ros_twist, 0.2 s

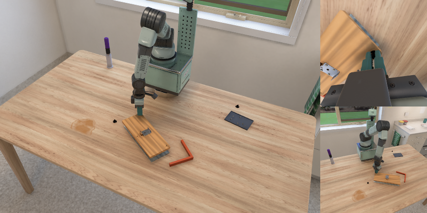R 353 -6 75, 1 0 -100, -88 -48 0, 9. Camera 1369 608 1160, -68 -32 -66, -44 90 1

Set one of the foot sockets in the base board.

twist: {linear: {x: 0.000, y: 0.000, z: -0.010}, angular: {x: 0.00, y: 0.00, z: 0.00}}
gripper: {position: 0.006}
